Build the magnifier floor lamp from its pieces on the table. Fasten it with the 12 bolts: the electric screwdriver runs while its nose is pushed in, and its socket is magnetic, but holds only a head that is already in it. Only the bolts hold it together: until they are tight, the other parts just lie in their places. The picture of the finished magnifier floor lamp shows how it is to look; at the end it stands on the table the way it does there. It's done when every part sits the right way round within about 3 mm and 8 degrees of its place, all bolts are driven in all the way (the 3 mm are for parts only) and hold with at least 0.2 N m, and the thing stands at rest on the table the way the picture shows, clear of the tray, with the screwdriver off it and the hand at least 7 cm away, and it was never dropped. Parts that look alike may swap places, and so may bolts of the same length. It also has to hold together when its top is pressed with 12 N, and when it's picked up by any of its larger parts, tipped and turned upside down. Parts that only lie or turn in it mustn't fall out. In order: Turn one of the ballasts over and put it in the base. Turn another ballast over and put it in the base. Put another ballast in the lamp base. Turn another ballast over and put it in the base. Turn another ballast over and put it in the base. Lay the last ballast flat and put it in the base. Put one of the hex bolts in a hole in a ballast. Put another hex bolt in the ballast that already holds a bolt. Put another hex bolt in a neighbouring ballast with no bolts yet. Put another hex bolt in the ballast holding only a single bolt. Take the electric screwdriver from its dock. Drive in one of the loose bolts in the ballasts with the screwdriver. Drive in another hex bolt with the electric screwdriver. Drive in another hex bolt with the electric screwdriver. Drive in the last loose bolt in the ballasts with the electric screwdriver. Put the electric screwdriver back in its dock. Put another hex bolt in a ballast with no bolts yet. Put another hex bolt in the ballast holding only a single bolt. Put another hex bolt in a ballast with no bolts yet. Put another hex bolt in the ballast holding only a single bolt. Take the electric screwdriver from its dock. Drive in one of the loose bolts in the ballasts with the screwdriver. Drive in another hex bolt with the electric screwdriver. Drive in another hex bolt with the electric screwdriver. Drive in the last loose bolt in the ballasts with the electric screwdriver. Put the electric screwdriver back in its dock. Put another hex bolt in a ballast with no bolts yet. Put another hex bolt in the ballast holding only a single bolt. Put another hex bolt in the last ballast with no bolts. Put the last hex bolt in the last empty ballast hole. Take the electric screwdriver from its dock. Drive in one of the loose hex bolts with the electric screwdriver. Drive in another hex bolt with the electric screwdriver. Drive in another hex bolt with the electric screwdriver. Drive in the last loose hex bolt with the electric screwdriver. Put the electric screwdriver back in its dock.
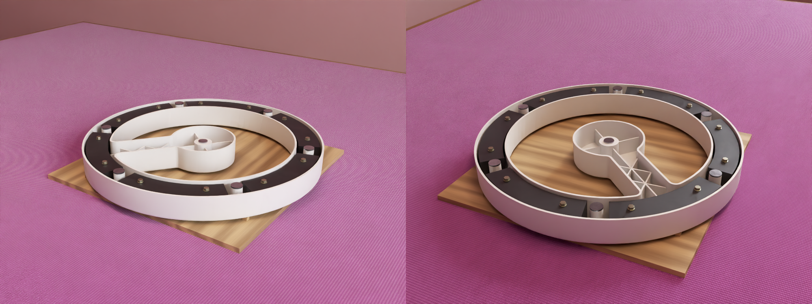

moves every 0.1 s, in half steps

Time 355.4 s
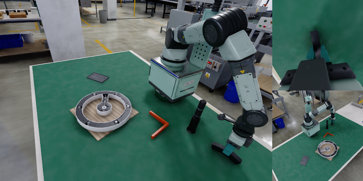C536 R614644345499600498429498430023e576522379

R503492503490502511500
R505490504483502517500
R508490507480500520500
R507486505477500523500
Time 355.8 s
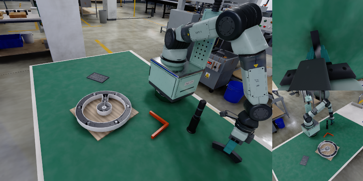C536 R615643346486598486430481431023e588518383

R507490505476500525500
R511494506473500527500
R508496507475500527500
R508496507473500527500
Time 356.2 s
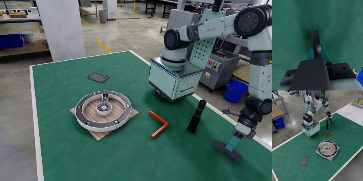C536 R617642347468590469436455437023e609517393

R506498506473500527500
R506500506476500525500
R507500505479500524500e553534530
R505502504481498518500e533532514
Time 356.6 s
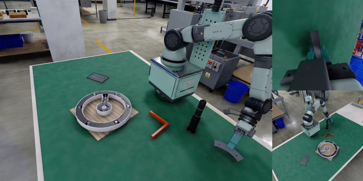C536 R618643348454576454446435447023e625523402

R503504503486498514500e518526504
R503504503492500510500
Re503510497
R500502500497500501525
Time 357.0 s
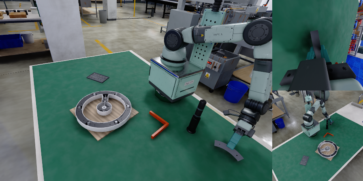C536 R619644348450571450450429450023e627527402

hold
hold
hold
hold
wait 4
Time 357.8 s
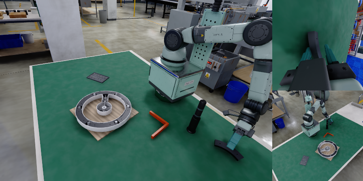C536 R619644348450571450450429450048e627527402

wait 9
R504496506
R522488523e496488501
R536480536503500499500
R533474531506500496500
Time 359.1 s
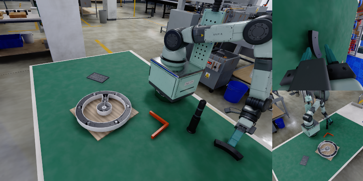C536 R622642353450571450450430450048e627525403

R524474521510500491500
R507478509514500486500
R498484499518500481500
R492492493523502477500
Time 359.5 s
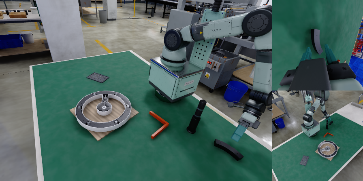C536 R625637355458580457443440444048e620517401

R491500490526502475500
R491500490526500475500
R492500493524500475504
R490502492524500475500
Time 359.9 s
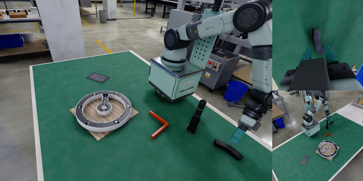C536 R623637353473593474434463435048e605512393

R490502492524500475500
R490502492524500475500
R493502491523500477500
R495502492520500480500
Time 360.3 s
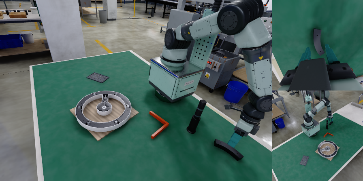C536 R621637352491599490429486430052e587514385

R495502496517500483500
R497500497510500489500
R497502497507500492503
hold
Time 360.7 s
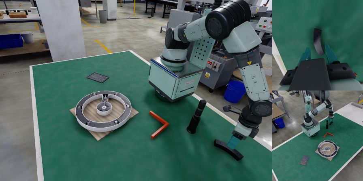C536 R621638351500600499429499430052e577517381

R498500499
hold
R500500500500500500495
hold
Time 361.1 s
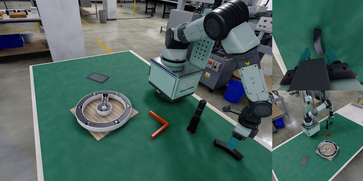C536 R620638351501600500429500430055e576517381

hold
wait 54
R500500500500500500503
R500506500
R500516500500500500496
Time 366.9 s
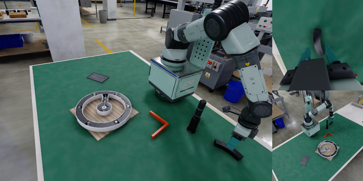C536 R620639351501600500429500430053e576517381

R500526500
R502534501499500502494
R502532501
R501526503500500500500
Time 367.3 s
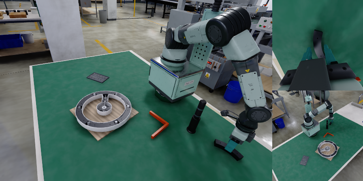C536 R621645351500600500429500430044e579522379

R497518501
hold
R501502498
R501500498500500500460
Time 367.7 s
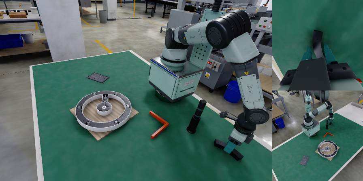C536 R621647351500600500429500430044e579523379

R500500500500500500460
R500500500500500500460
R500500500500500500471
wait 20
R500498500
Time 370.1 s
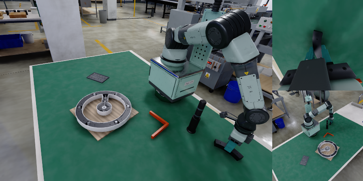C536 R620647351500600500429500430028e579523379

R500492500
R492480499
R479468494
R461454490500502500500
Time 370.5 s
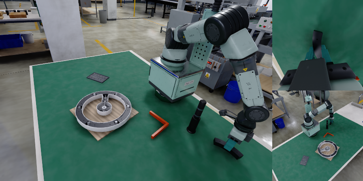C536 R617642350500600500429500430028e577521379

R444448490
R428446489500502500500
R414448490500502500500
R407450492500502500500
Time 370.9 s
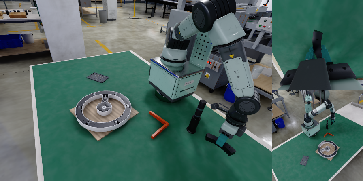C536 R601632348500600500428500431028e564512383

R406454496500502500500
R406458502500502500500
R406460506500502500500
R406460508500502500500e431470539
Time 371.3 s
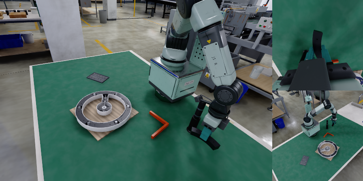C536 R581623349501600499427500432028e550503390

R404462512500502500500
R402464518500504500500
R405468523
R402472529
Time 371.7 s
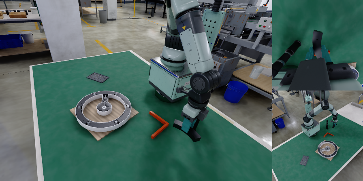C536 R560616353501600499425500433028e536497400

R404474531501502503500
R409478535502504501500
R406480543500504500500
R408486548
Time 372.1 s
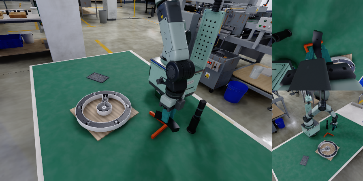C536 R540612361501600499424500435028e525492411

R413490552500502500500
R416494557500504500500
R421496561
R425502566502502501500e466492554
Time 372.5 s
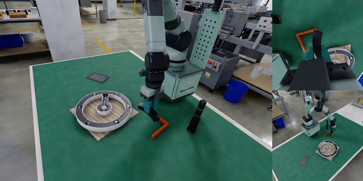C536 R523612374501600499423500436028e518489423

R428506570502502501500
R430512575500504500500
R436516577
R439520580502504501500
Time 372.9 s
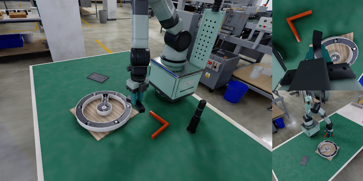C536 R508615390501600499422500438028e511488434

R445524580
R452530585500504500500
R458536587
R464540587500504500500
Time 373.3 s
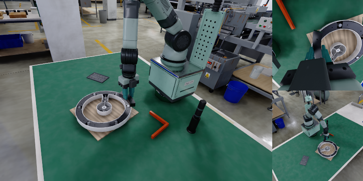C536 R498623408501600499420500440028e506490442

R471546585
R480544574
R486540563502502501500
R489530547
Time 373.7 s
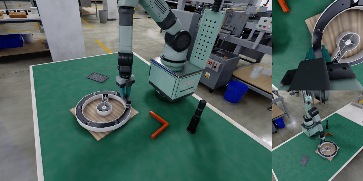C536 R494632423501600500419501441028e501494442

R494518530
R498508516
R500502506
hold
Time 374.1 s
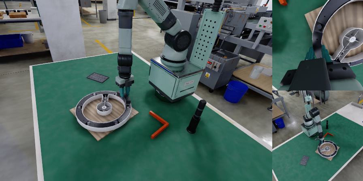C536 R494635426501600500419501441028e500496440

hold
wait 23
R499500502
R499502502499500502500
R499504502
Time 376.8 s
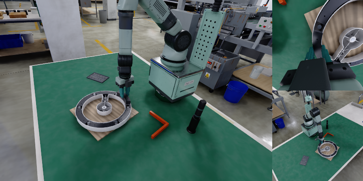C536 R494635427500600500419500441028e501496438

R499504502
R500506500502500501500
R500508500
R500508500
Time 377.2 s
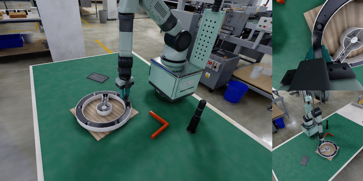C536 R493637427500600500419500441028e501497434

R500508500
R500508500
R499506502
R500506500
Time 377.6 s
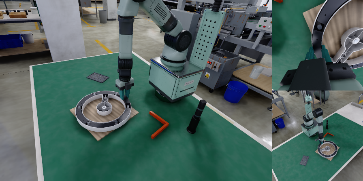C536 R493639427500600500419500441028e501499430

R500506500
R500506500
R500504500
hold
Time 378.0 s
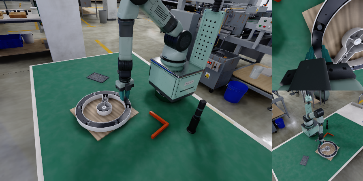C536 R493641427500600500419500441028e502501427

hold
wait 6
R500500500500500500514
hold
hold
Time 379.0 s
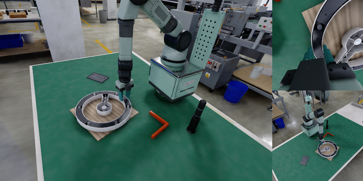C536 R493641427500600500419500441042e502501426

hold
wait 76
R500498500
R499492502
R495486507500504500505
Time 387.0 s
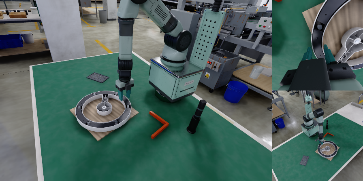C536 R493640427500600501419500442042e501500428

R484478515503510503500
R468470529507514505500e482478585
R452466544509522505500
R437466558511528506503
